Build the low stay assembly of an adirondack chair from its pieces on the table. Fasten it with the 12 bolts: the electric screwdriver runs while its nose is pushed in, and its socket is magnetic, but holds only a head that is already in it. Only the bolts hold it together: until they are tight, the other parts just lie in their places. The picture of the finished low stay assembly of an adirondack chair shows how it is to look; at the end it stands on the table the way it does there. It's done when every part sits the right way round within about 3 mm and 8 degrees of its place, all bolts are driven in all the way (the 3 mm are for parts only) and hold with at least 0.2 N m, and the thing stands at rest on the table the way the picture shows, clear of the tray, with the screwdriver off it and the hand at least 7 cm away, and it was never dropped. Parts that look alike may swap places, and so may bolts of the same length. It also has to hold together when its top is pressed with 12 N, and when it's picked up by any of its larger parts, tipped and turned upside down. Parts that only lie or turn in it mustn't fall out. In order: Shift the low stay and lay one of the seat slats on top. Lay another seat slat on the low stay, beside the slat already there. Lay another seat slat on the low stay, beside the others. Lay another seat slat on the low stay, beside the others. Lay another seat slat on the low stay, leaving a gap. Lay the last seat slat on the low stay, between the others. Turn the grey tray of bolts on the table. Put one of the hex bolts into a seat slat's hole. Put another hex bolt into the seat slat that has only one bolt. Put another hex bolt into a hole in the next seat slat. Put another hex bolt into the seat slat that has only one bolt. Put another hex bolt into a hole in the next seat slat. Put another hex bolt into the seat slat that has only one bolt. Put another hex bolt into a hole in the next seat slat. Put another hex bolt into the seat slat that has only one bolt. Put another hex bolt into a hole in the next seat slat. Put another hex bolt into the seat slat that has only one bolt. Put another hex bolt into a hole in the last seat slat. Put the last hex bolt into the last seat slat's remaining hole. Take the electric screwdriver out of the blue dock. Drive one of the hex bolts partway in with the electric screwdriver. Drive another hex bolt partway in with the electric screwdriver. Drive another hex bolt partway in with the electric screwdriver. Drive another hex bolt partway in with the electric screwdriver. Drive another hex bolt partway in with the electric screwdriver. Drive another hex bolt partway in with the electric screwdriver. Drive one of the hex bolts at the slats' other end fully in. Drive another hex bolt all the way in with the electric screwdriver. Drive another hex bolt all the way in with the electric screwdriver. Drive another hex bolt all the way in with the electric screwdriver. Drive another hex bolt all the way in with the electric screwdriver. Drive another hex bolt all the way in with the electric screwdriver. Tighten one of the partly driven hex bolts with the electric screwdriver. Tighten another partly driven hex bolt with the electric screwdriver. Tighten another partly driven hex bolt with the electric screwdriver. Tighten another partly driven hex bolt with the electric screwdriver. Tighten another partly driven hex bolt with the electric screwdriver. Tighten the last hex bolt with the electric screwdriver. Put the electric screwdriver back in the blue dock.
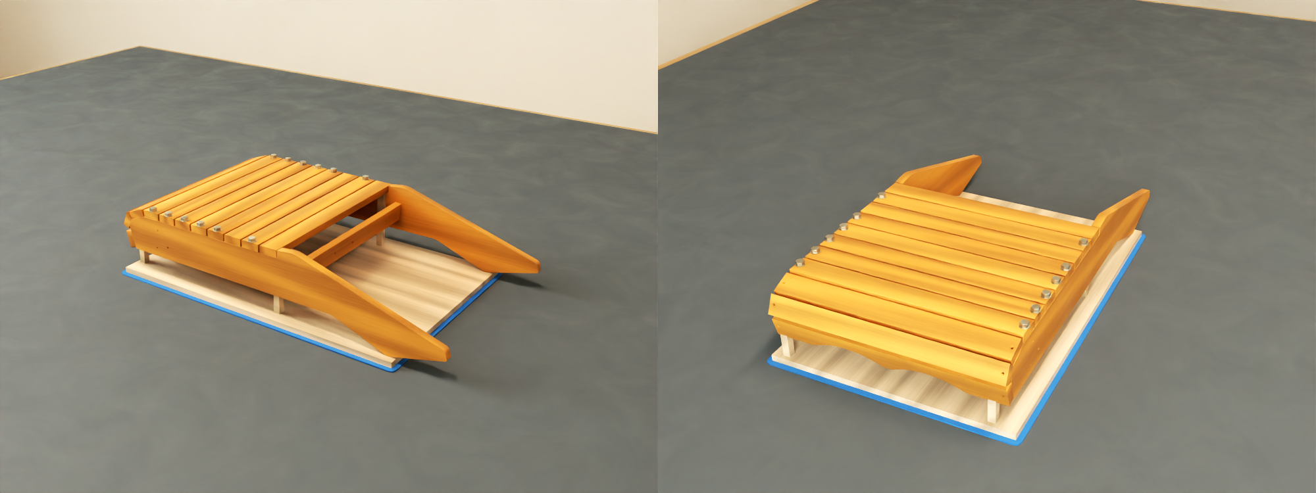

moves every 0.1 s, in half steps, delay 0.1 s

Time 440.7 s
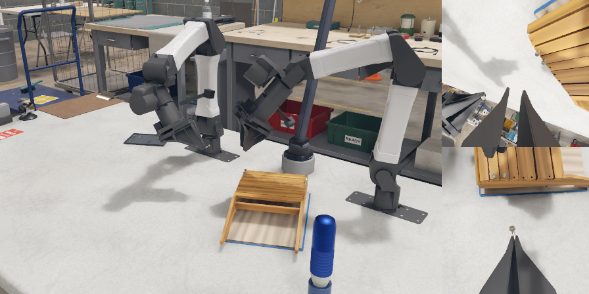C523 R486623541546583467483472405001 L510622538434575499542536416016

L403480514572422539500
L406482510572426539500
L420486504566436534500
L436494499555446529500
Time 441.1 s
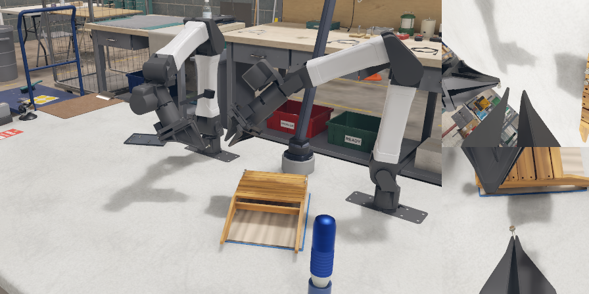C523 R487623541545583467482472406001 L499619541423564498555564447016

L457504494538462518500
L475512492521474508500
L487516491510484503500
L493518491504490500500
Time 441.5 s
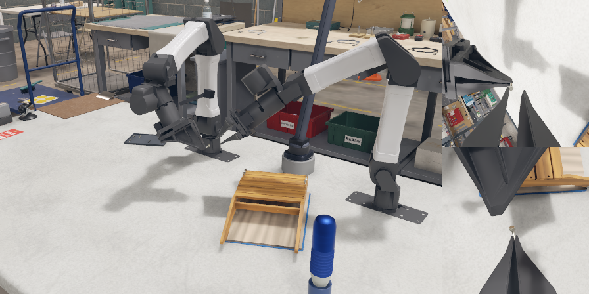C523 R487623541545583467482472406001 L494618542419558496556576469016

hold
hold
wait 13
L495520490
L481508492500500502500
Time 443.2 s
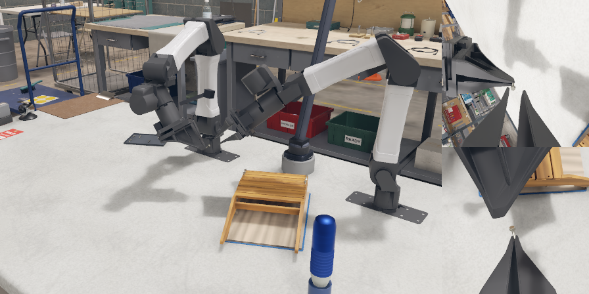C523 R487623541545583467482472406001 L494618542418558496556577470016

L467496493501504506500
L459494492501504508500
R503492486 L457492492
L459486494
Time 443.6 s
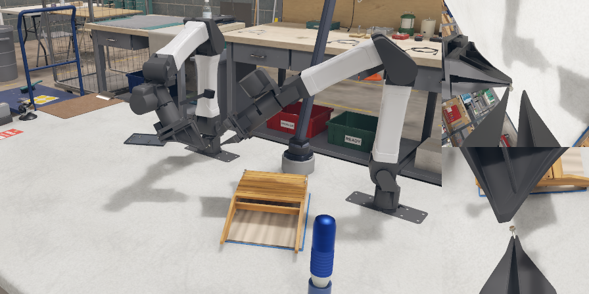C523 R487623541545583467482472406001 L492620541419558496557577470016

L461482496
L466484497
L470488497
hold
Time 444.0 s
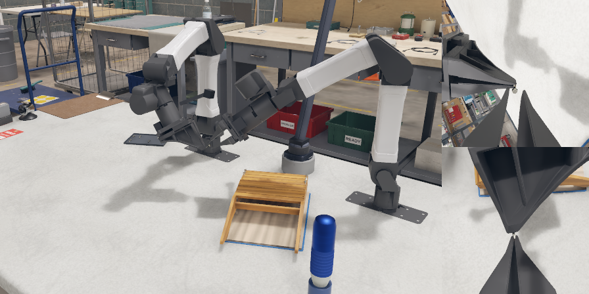C523 R486623541545583467482472406001 L489620540418557496555578470016

L480490498500502504500
L482486500
hold
hold
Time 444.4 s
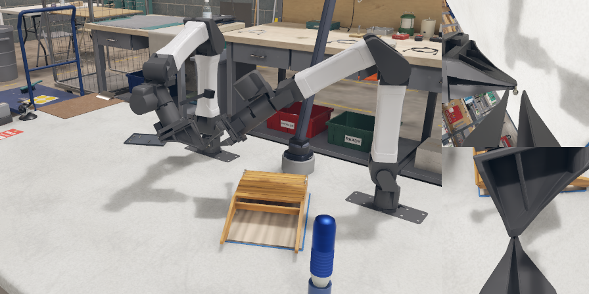C523 R486623541545583467482472406001 L488620540418557497555578470016

L486490499
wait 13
L498494500
L521496504500498498500
L539498506500496496500
L545496511
L537494510500498498500
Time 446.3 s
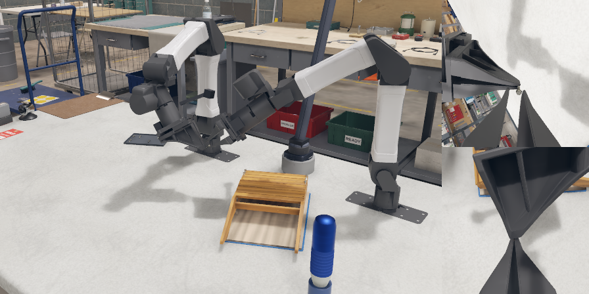C523 R487623540545583467483472406001 L488619540417556497555578470016

L507490505500502502500
R503492486 L478492496501502506500
L469500491500502504500
L467502493
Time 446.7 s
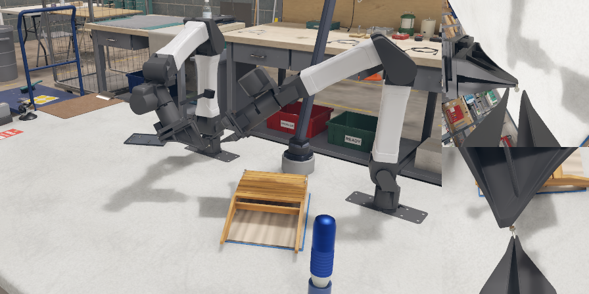C523 R487623540545583467483472406001 L491618541417556497555578470016

L469502491
L473494495
hold
L478482498
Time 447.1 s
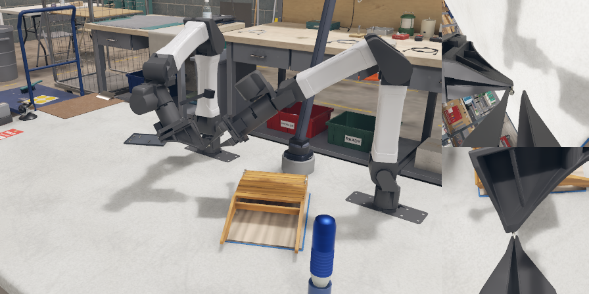C523 R487623540545583467483472406001 L489621540418557497556577470016

L480484500501502506500
hold
hold
hold
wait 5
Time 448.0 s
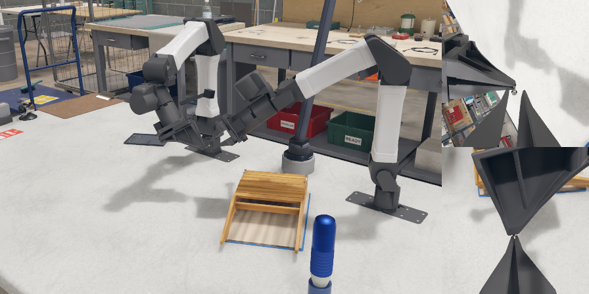C523 R487623540545583467483472406001 L488620540418557497555578470016

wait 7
L484486500500502504490
hold
hold
hold
hold
L486488499500502504497
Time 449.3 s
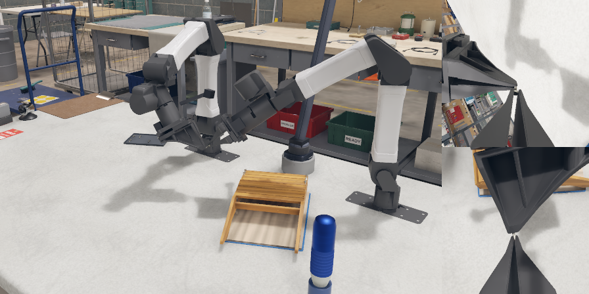C523 R487623540545583467483472406001 L488620540418556497555578470006

hold
L486488499500500504505
hold
hold
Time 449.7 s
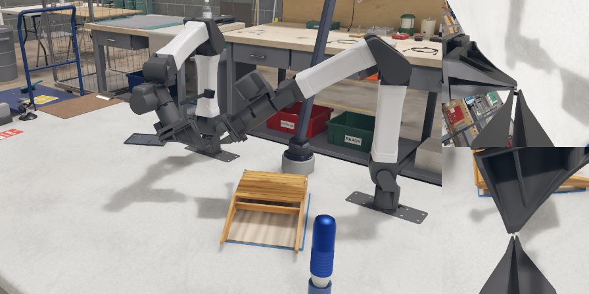C523 R486623540545583467483472406001 L488620540418556497555578470006

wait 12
R503492488496500496515
hold
hold
L486490501
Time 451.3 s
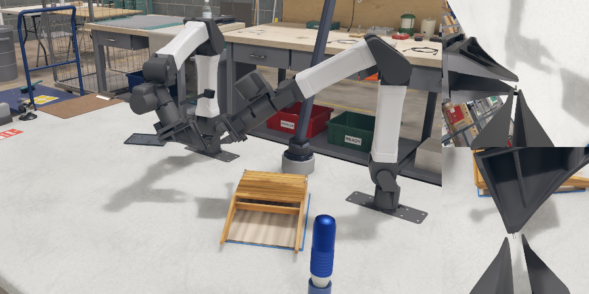C523 R487623540545583467483472406016 L488620540418556497555578470006

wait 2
R501492490
R500486498498498496500
R495478509498496498500
R480472522496490504500
R461466536493482515503
R433474549485472530500 L498484500502500500500
R412488561476462545495 L512480497506498495500
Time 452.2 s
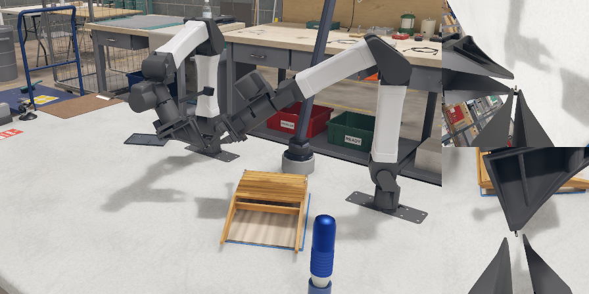C523 R485621542545583467484471406019 L488620540418556497555578470006

R409510570477454551500 L525490493508494481500
R413524573479452552500 L537506488513490467500
R421530570483452550500 L544516481517486452500
R425536572487454548500 L550526475520480442500
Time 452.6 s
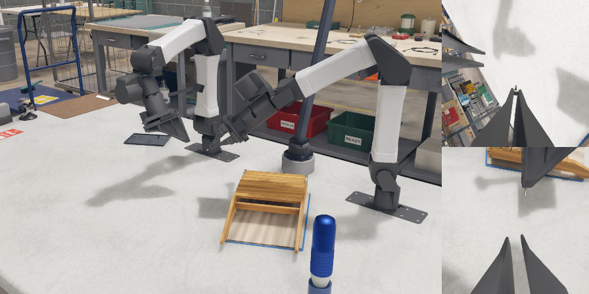C523 R473621549536586465501462408014 L490621539421561496559575471006

R418542583491452549500 L551536471522476435500
R405548598493448553503 L555546472523474429500
R395552613496442557500 L562554474523472427500
R388554624500436560495 L568548475523470427500
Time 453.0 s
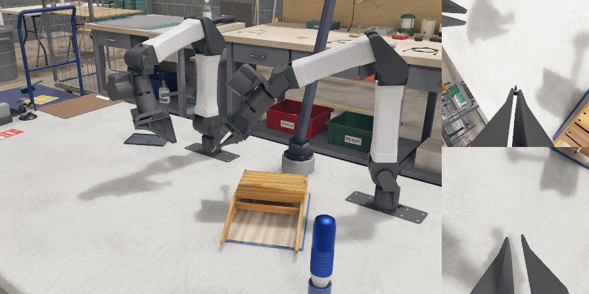C523 R463625558526590466524459412017 L493621536435576496575563482006

R389552632504432560500 L570538475521468431500
R394552640510430557500 L570530475521466433500
R400548645514428555500 L570528477520464436500
R407548648517426551500 L568526477520462436500
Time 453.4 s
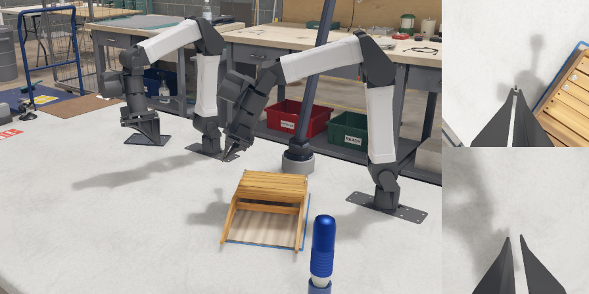C523 R449632574512595470551468420012 L500627532459591496591541496006

R413544656523424548500 L564526477518464440500
R420542659527422544503 L558526480516466444500
R428540660530422539500 L543524484514470458500
R436540659534420535494 L525522487511476471500
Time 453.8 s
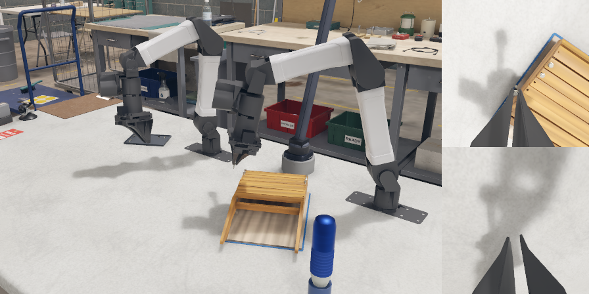C523 R438639594501598479574485435015 L507630528484599497598517512006

R446542660535422527500 L515526492508484479500
R456544657536424518500 L512528497
R468544644533432511500 L507516505506494495500
R483546624528442503500 L504500516504498504500
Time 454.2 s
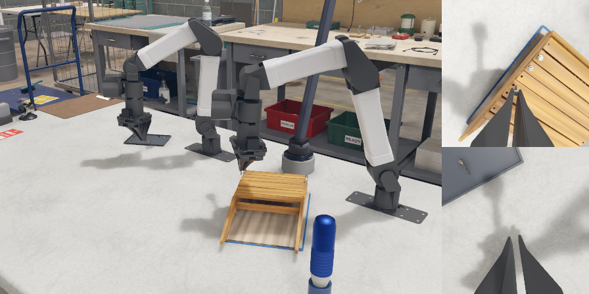C523 R432645616494599491590501457009 L510633526496600499598504521006

R493542593522458498500 L506500519
R500536562514472497500 L506498521
R502530540508484497500 L506496519
R503526526504494500500 L506492518501500506500
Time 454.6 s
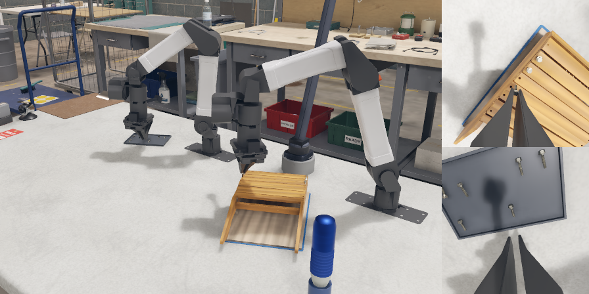C523 R431650630494600500597506476009 L511635527497600500598503521006

R506522519502498498500 L506490516
R510522515500500496500
hold
R509516507500500496500 L501490506
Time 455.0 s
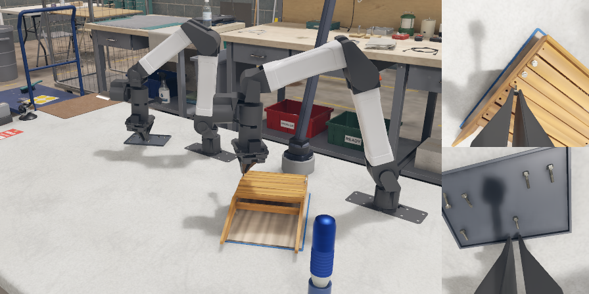C523 R431652633494600501597506477009 L512635528497600500598503521006

hold
hold
hold
R506512503
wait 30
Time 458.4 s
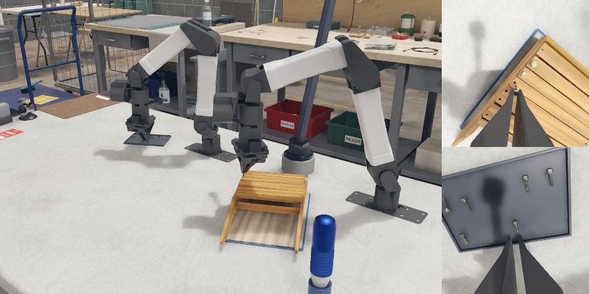C523 R431653634494600501597506477009 L512635529496600500598504521006

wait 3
R503506508500496498500 L497492506502494504500
R497500512502492500500 L492494505500484502500
R497496514502494502500 L490496505500482502500
R499496512500502502500 L493496507500486502500
R503502510500506498500 L495504507500492498500
R507512507499506494500 L497516506500496496500
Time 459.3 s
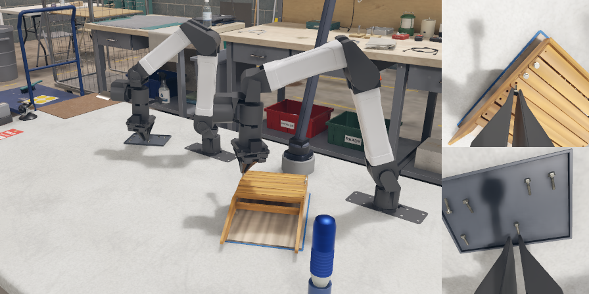C523 R431652634494600501597506478009 L512635529497600500597503526006

R509520505499504490500 L498522504499498494500
R510524503499504488500 L498526504499498492500
R510522503499504488500 L498528504
R506516503
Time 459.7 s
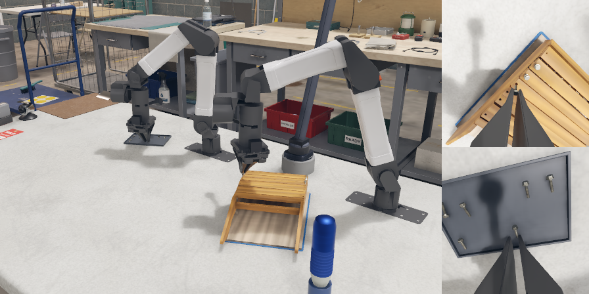C523 R432654635497600500597503478009 L511636529497600500596503527006

hold
hold
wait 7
L496504502500500500500
L496478498501500508500
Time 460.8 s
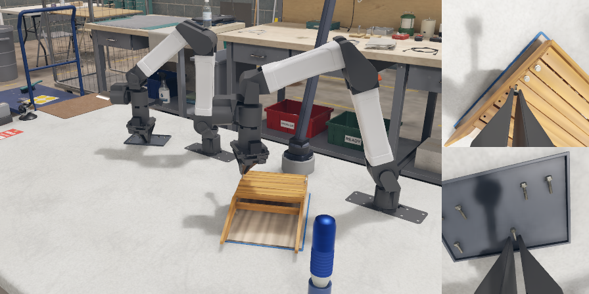C523 R432655635498600500597502477009 L511637529498600500596502527006

L496468498501500510500
hold
L498470496501502510500
L499474490499508508500
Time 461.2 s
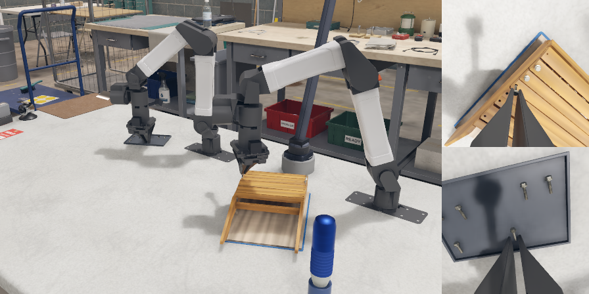C523 R433655635498600500597502477009 L511636528497600500596503528006

L501478488499510508500
hold
hold
hold
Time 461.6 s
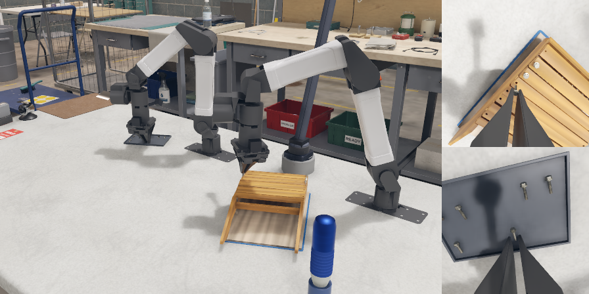C523 R432655635498600500597502477009 L512635528496600500597504525006

hold
hold
L497482494
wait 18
L496486500500498504500
L497492510500492502500
L495496515
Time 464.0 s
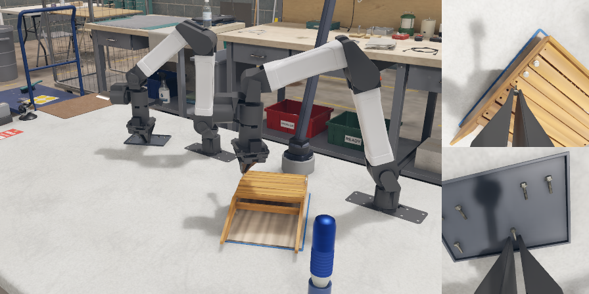C523 R432655635498600500597502477009 L512635528496600500597504524006

hold
L497506510500494498500
L499518510499498494500
L499526506499498492500
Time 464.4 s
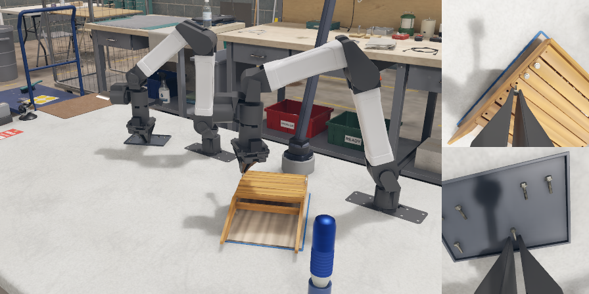C523 R432655635498600500597502477009 L511635529496600500596504526006

L501530506
hold
L499522506499500494500
hold
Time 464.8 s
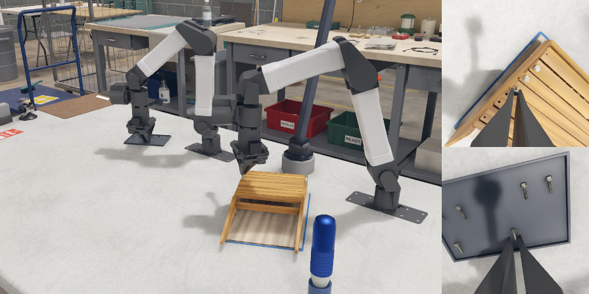C523 R432655635498600500597502477009 L512637529499600500596501527006

hold
L498514504
hold
hold
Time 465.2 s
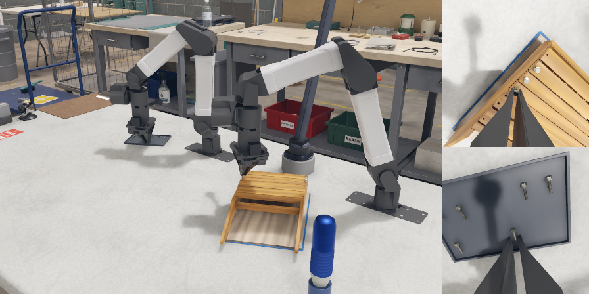C523 R432655635498600500597502477009 L512638529499600499596501527006

hold
hold
hold
hold
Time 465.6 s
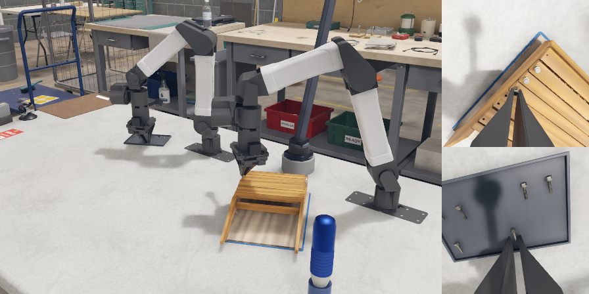C523 R432655635498600500597502477009 L512638529499600499596501527006

hold
hold
hold
hold
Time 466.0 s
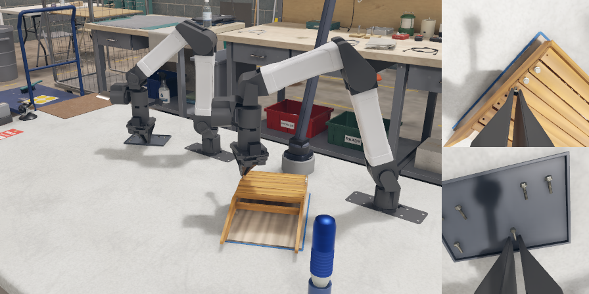C523 R432655635498600500597502477009 L512638529499600499596501527006

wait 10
L498508502500498498500
L495502492500494500500
L495498490500490502500
L496498498
L497498508
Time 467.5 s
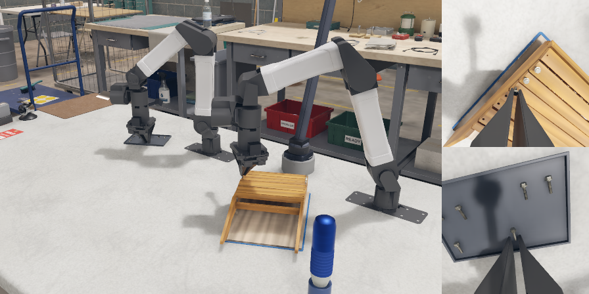C523 R432655635498600500597501477009 L511638528499600500596501528006

L497498510
L499504508500496500500
L501516506500498496500
L503526506499500492500
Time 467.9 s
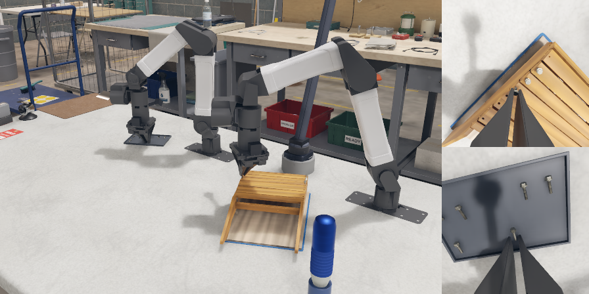C523 R432655635498600500597501477009 L511637529499600500595501530006

L505530506499500490500
L506532499497500490500
L507528491497502490500
L508524483495504492500
